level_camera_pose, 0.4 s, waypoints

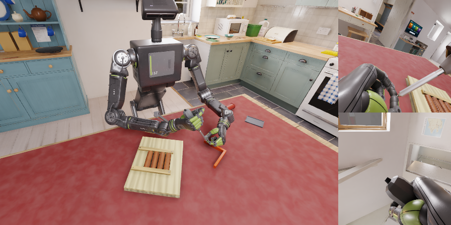R 154 396 582, 74 -58 34, 25 -23 -94, 0, tips 15 51 122, 16 61 124, 6 43 78, -10 38 74, -22 36 71. L 204 588 566, -87 39 -30, -26 14 96, 0, tips 18 -42 106, 19 -53 107, 6 -45 62, -10 -43 56, -22 -41 51. Base. Camera 681, 2 58 81, 100 -3 0
R538599396574442534525477406000t500500500i500500500m500500500r500500500l500500500 L551647391413539470474514596000t500500500i500500500m500500500r500500500l500500500 B500500500

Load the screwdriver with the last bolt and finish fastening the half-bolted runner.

Rt502513494i502489496m500500495r500502492l501503489 L550647391413539471474514596000t502487491i503513490l501501501
